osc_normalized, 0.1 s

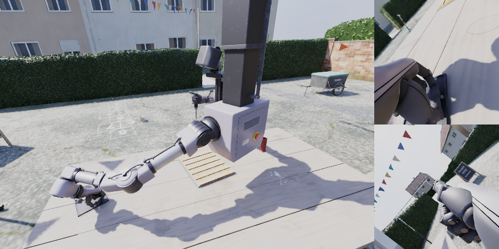R 572 -177 351, -30 95 6, 95 30 10, 0, tips 56 99 78, 21 35 63, 5 32 58, -11 29 52, -26 34 64. L 343 675 4, 0 0 -100, -41 91 0, 0, tips 16 -41 107, 21 -53 108, 5 -44 66, -12 -42 59, -28 -39 53. Base. Camera -483 672 734, 73 -55 -41, -61 -79 -5

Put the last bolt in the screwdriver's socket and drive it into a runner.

[0.000, 0.000, 0.000, 0.000, 0.000, 0.000, 1.00, 0.000, 0.000, 0.000, 0.000, 0.000, 0.000, 0.000, 0.000, 0.000, 0.000, 0.000, 0.000, 0.000, 0.000, 0.000, 0.003, 0.000, 0.036, 0.000, 0.000, 0.000, 0.99, 0.005, -0.008, -0.006, 0.000, 0.000, 0.000, 0.000, 0.000, 0.000, 0.000, 0.000, -0.008, 0.000, 0.000, 0.000, 0.000, 0.000, 0.000]
